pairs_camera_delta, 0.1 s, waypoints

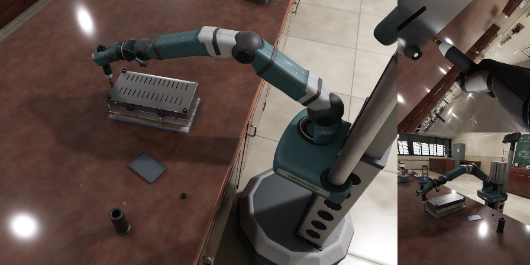R -387 -313 1241, -56 -49 67, -79 57 -24, 0, tips 36 65 101, 20 36 72, 6 35 70. Base. Camera 944, -1 -63 -78

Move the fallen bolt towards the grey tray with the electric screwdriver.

position x=+0 y=+0 z=-2 rotation rx=-0.4 ry=-0.1 rz=-0.3 thumb thumb_x=-3 thumb_y=+9 thumb_z=-6 index index_x=+2 index_y=+7 index_z=-19 middle middle_x=+1 middle_y=+9 middle_z=-17 | base forward=+0 left=+0 turn_left=+0.0
